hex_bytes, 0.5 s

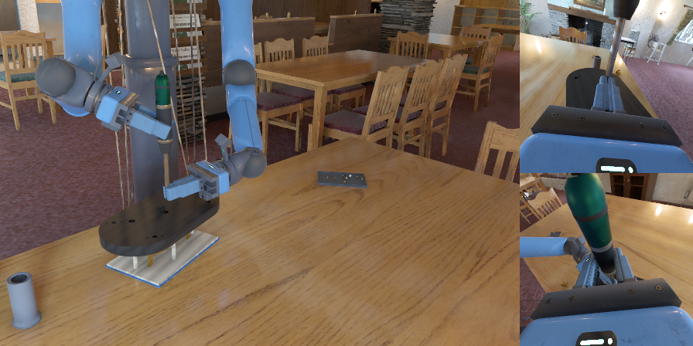R -181 282 904, 91 42 1, 1 0 -100, 30. L -175 426 910, -75 7 -65, -66 -1 76, 2. Base. Camera 573, 1 38 92, 100 -3 0

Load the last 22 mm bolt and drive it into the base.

82F7FE7EE800800800FF2800800800800800800FEC800800800
